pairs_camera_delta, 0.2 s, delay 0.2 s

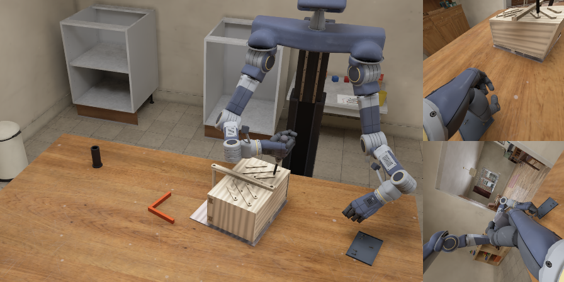R 304 -26 1666, 73 -52 44, 68 50 -54, 0, tips 35 64 103, 20 38 67, 5 37 67, -10 33 63, -22 31 60. L 528 278 1718, -22 57 79, 88 -24 42, 3, tips 18 -34 106, 18 -61 108, 6 -44 74, -10 -40 66, -21 -39 60. Base. Camera 1230, 2 -85 -53

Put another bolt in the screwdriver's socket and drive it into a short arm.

R: position x=+0 y=-3 z=+5 rotation rx=-2.4 ry=+0.1 rz=-0.3 thumb thumb_x=-1 thumb_y=+0 thumb_z=+0 index index_x=+1 index_y=+7 index_z=-8 middle middle_x=-1 middle_y=+8 middle_z=-7 ring ring_x=-1 ring_y=+10 ring_z=-10 little little_x=+0 little_y=+10 little_z=-14 | L: position x=+0 y=+0 z=+0 rotation rx=+0.1 ry=-0.1 rz=+0.0 grip=+1 thumb thumb_x=+0 thumb_y=+0 thumb_z=+0 index index_x=+0 index_y=+0 index_z=+0 middle middle_x=+0 middle_y=+0 middle_z=-1 ring ring_x=+0 ring_y=+0 ring_z=+0 little little_x=-1 little_y=+0 little_z=-1 | base forward=+0 left=+0 turn_left=+0.0
